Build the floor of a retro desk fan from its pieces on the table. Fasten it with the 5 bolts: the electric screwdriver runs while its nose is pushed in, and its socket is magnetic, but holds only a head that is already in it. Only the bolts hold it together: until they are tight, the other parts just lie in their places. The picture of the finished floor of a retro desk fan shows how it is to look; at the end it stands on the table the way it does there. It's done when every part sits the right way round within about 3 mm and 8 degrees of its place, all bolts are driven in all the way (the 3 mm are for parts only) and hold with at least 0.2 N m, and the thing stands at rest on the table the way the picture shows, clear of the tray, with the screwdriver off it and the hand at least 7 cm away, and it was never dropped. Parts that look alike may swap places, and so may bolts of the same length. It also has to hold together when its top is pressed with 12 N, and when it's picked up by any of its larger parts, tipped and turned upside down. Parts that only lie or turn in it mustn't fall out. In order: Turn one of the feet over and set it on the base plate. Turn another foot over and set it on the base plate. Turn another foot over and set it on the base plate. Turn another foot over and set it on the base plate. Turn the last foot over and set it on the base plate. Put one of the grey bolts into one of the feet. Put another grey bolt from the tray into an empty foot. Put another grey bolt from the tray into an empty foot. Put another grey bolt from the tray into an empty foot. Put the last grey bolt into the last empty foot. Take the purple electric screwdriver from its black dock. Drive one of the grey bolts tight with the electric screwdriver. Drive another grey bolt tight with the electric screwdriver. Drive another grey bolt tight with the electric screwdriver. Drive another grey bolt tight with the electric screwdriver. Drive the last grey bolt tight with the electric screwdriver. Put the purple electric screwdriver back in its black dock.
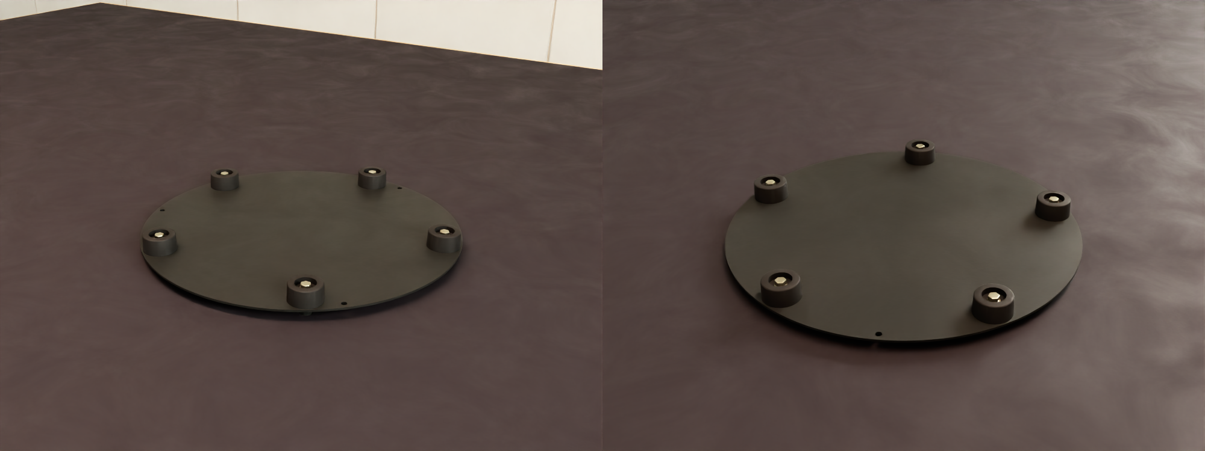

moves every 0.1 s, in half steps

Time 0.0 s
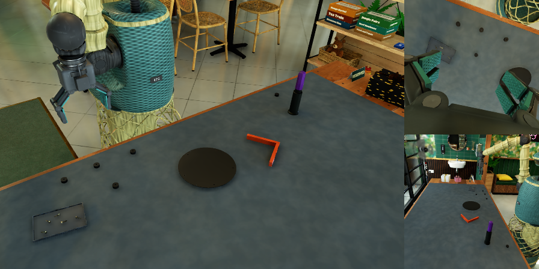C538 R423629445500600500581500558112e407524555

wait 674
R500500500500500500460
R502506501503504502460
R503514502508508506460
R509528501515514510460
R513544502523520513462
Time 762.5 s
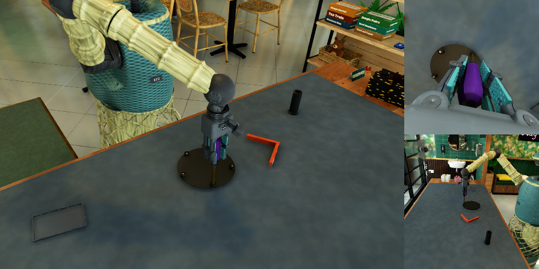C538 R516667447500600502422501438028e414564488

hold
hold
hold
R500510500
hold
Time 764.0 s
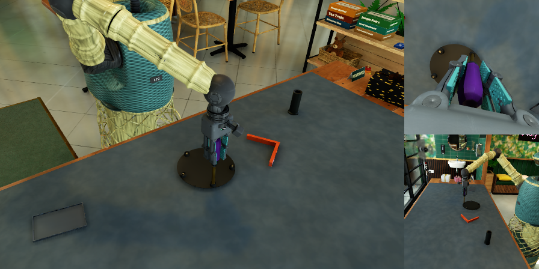C538 R516668447500600502422501437028e414564488

hold
hold
hold
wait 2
Re507498504
hold
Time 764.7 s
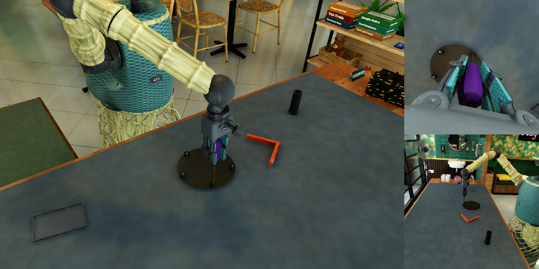C538 R516668447500600502421502438028e414564488

R501510503
R501506503
R502498501499500502500
R507494507497500505500
R514498515489500509500
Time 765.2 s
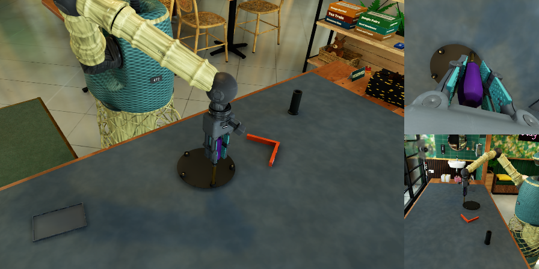C538 R517667448497600499422497438028e416562490

R519502522483500515500
R524504528479500517500
R527506531478500519500
R527506531478500519500
R526508530478500519500
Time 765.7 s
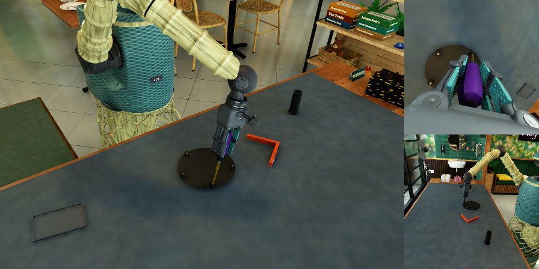C538 R524668455479595478424470442028e436556506

R523510527479500517500
R519508522483500515500
R510504514490500510500
R504496508
R501484506
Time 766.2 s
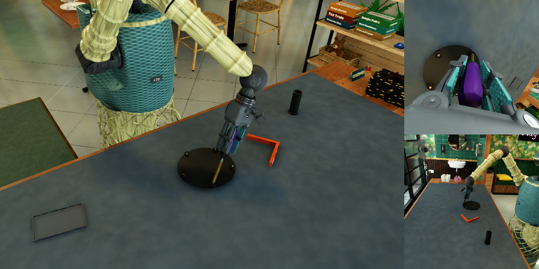C538 R527669460470589467428456446028e450555518

R504478505504500498500
R506480506506500494500
R506480509511500491500
R510476514517498485500
R515472520526498479500
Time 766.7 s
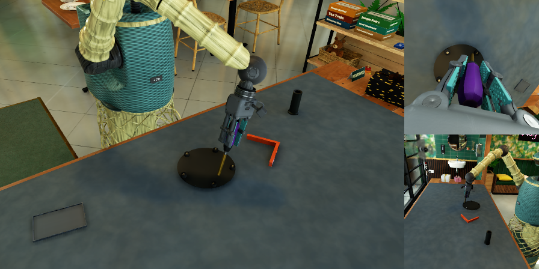C538 R530663462479595477425469441028e443553514

R521476526532498474500
R520484523534500472500
R519494518528500476500
R514502515521500483500
R508506510511500491500
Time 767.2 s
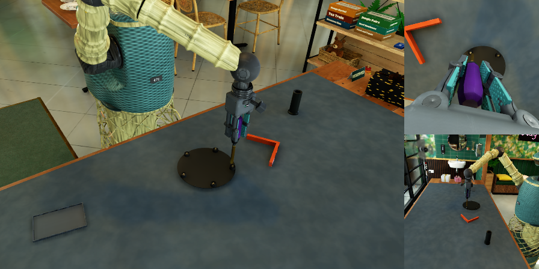C538 R534661468499600501422500437028e429558499

R502504504505500496500
R501500503501500498500
hold
hold
R500498500
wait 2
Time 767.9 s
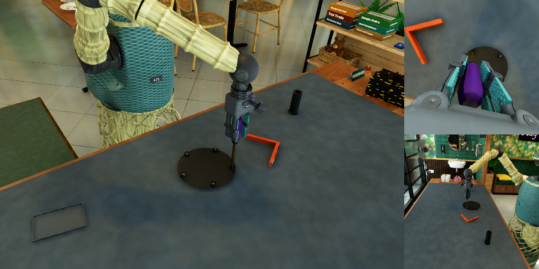C538 R534662468500600502422501437028e427559498

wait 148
R502500501
R502506501
R502508501
R500508500
R499508502
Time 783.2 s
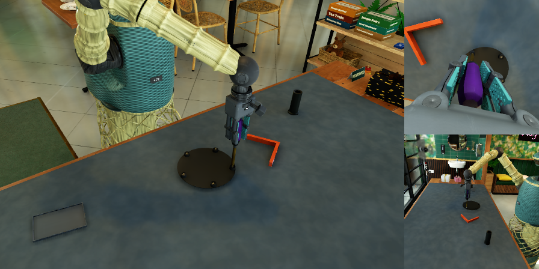C538 R535664468500600502422501437028e428559498

R499510502
R502510501
R502510501
R499510502
R499508502
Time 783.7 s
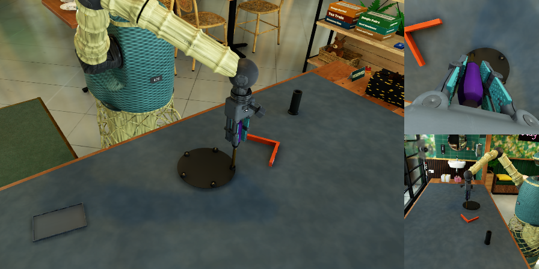C538 R535666468500600502422501437028e429560497

hold
hold
R500508500
hold
R500508500
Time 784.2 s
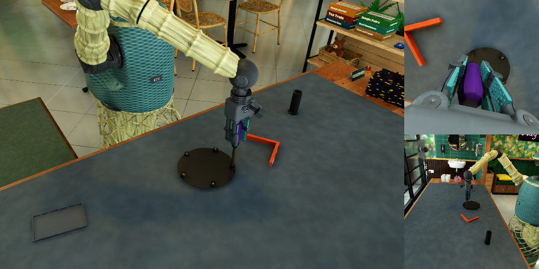C538 R535666468500600502422501437028e429560497

hold
R500508500
hold
R500508500
hold
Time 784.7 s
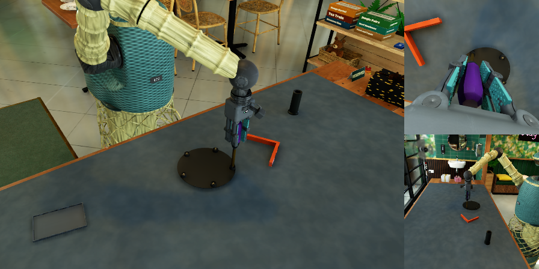C538 R535666468500600502422502437028e429560497

R500510500
hold
hold
hold
hold
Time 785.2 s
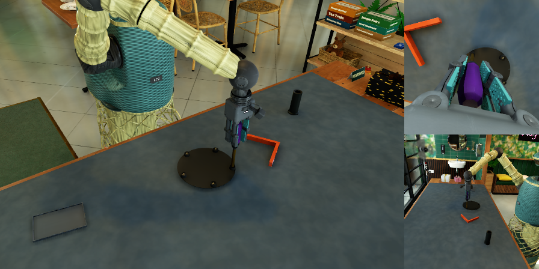C538 R535667468500600503422502437028e429561497

hold
R499510502
hold
R500508500
hold
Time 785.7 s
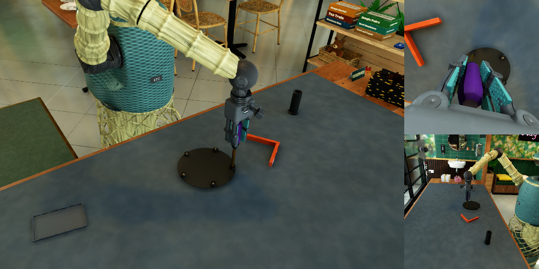C538 R535667468500600502422502437028e429560497

hold
hold
R500510500
hold
hold
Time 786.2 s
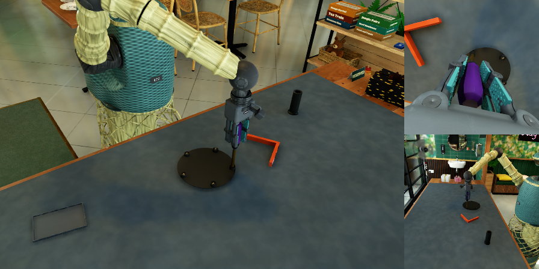C538 R535667468500600503422502437028e429561497

hold
hold
hold
R499510502
hold
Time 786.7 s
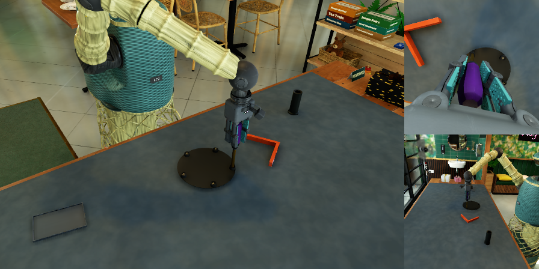C538 R535667468500600502422501437028e429561497

hold
hold
hold
hold
R500510500
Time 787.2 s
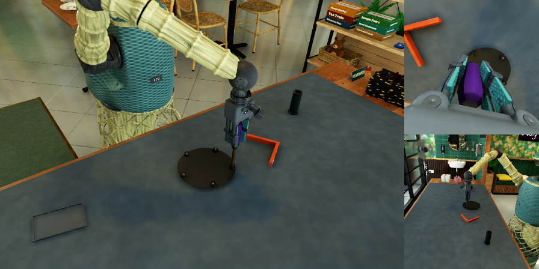C538 R535667468500600502422501437028e429561497

hold
hold
hold
hold
hold
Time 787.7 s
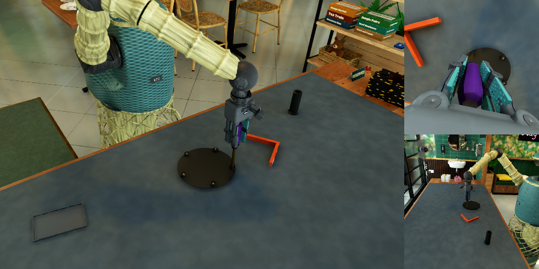C538 R535668468500600502422501437028e429561497

R500510500
hold
hold
hold
hold
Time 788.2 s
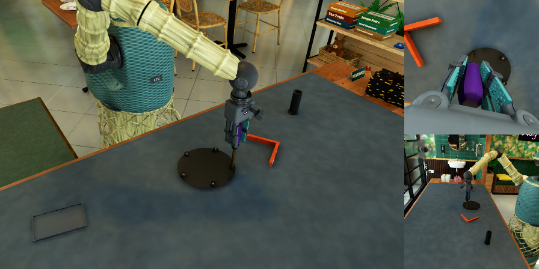C538 R535668468500600502422501437028e429561496

R500510500
hold
hold
hold
hold
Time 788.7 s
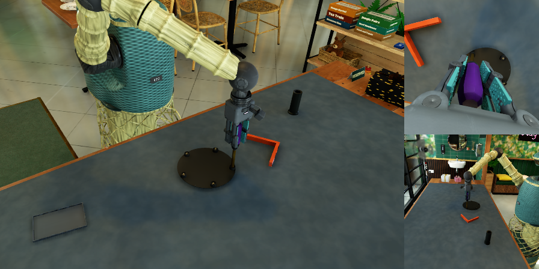C538 R535668468500600502422501437028e429561496

hold
hold
hold
Re495510487
hold
R500510500
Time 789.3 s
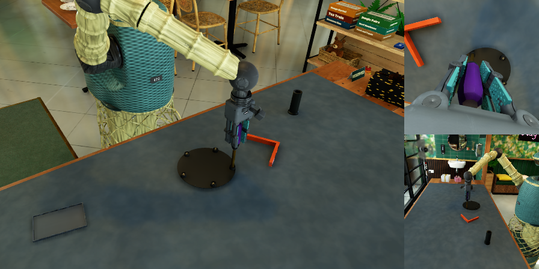C538 R535668468500600502422501437028e429562495

R499508502
R498500503498500499500
R496494507495500497500
R490496515490500493500
R486500524482500490500
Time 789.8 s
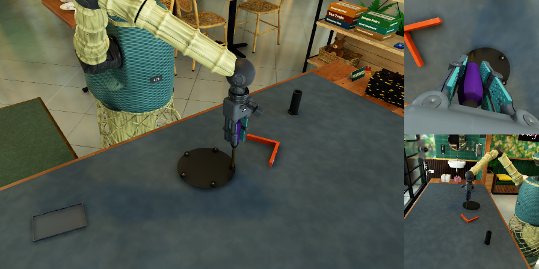C538 R534667470503600497422501437028e426558498

R481502531477500487500
R479504534476500486500
R481506535476500486500
R481508535476500489500
R480510533478500490500
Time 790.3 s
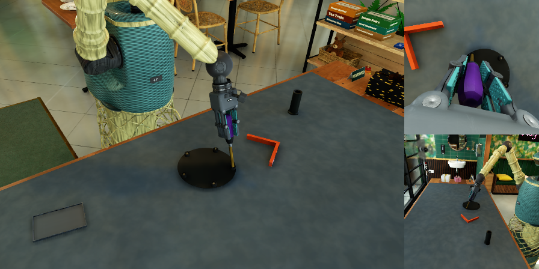C538 R529669478520594472422497437028e424542519

R483508525484502492500
R487504515489502498500
R492498509494502501500
R496488507501502503500
R496480507504502505500
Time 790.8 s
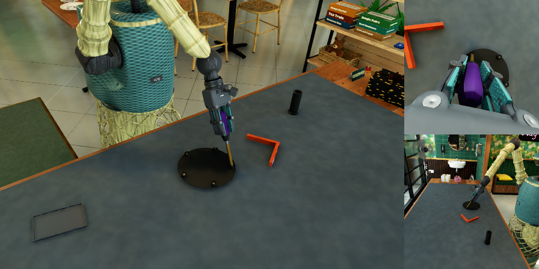C538 R526669483525589462422495438028e429535535

R497480505507500504500
R496480507510500507500
R493476514518498512500
R487474523526498518500
R484476528534498521500
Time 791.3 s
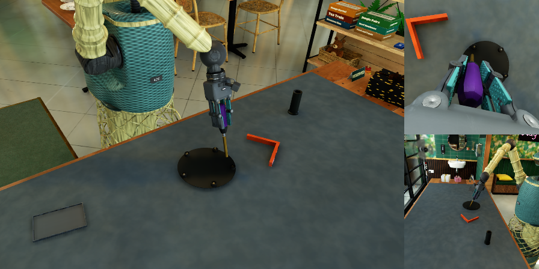C538 R523663486516596475423496437028e417539521

R484482528538500523500
R487492523533500520500
R490502518526498515500
R495506511515500510500
R498506503507500504500
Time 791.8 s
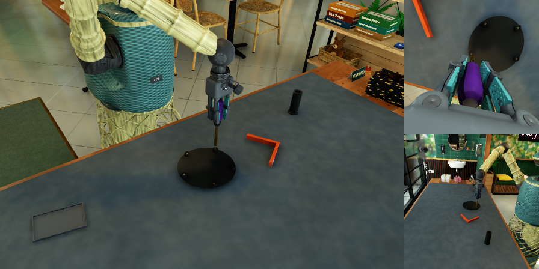C538 R520661491500600501423501436028e414548506

hold
hold
hold
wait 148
R501500503
R501504503
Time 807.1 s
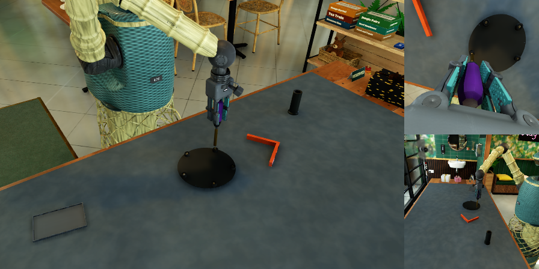C538 R520662492500600502423501436028e414549505

R502508501
R502508501501500498500
R502508501
R500508500
R499508502
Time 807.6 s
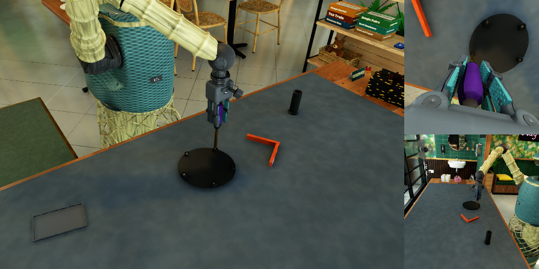C538 R520665492501600502423502436028e415549504

R499508502
R499510502
hold
hold
hold
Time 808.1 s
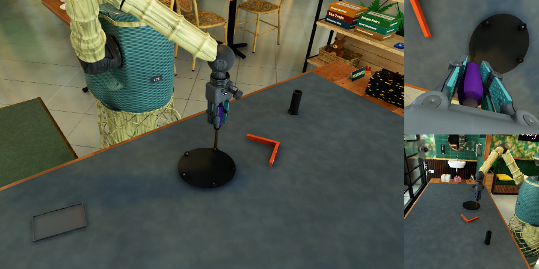C538 R520665492501600501423502436028e415549504

R499508502
hold
R502508501
hold
hold
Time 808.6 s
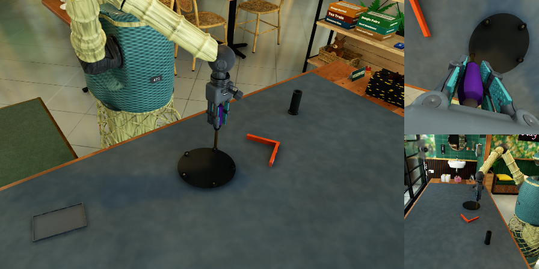C538 R520666492500600501423501436028e416550504

R499508502
hold
hold
hold
R502508501
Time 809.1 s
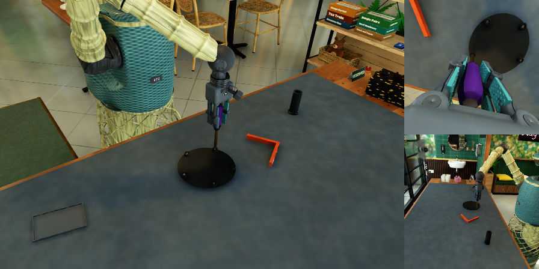C538 R520666492501600501423501436028e416550504

hold
hold
hold
R499510502
hold
R500508500
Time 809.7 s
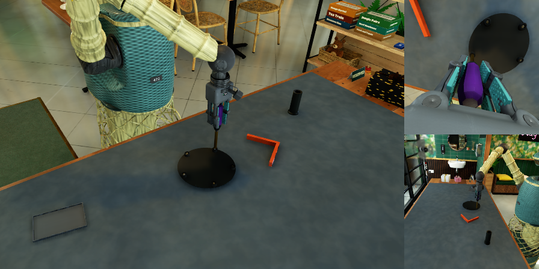C538 R520666492500600501423501436028e416550504

hold
hold
hold
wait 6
R501510503
hold
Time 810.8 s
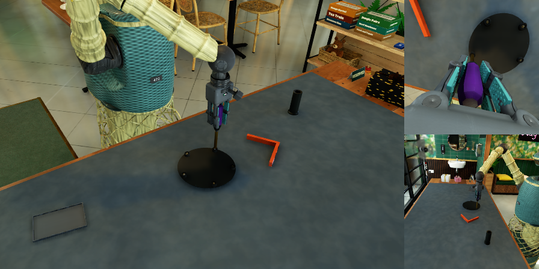C538 R520666492500600501423501436028e416550504

R499508502
R500508500
hold
hold
hold
